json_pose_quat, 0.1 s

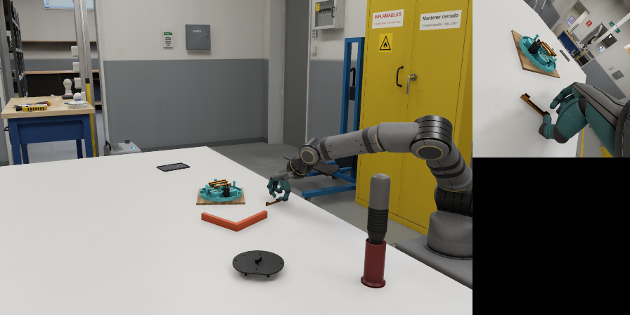R 434 -335 7, 3 -12 -99, 24 -96 12, 7, tips 14 25 91, 15 54 91, 5 36 63. Base. Camera 1068 773 448, -40 -89 -23, -91 41 -1
{"arm": {"position": [0.434, -0.335, 0.007], "rotation": [0.061, 0.991, 0.119, 0.007], "gripper": 0.007, "thumb": [0.014, 0.025, 0.091], "index": [0.015, 0.054, 0.091], "middle": [0.005, 0.036, 0.063]}, "base": [0.000, 0.000, 0.000]}

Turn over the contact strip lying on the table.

{"arm": {"position": [0.435, -0.337, 0.008], "thumb": [0.014, 0.026, 0.090], "index": [0.015, 0.053, 0.091]}}
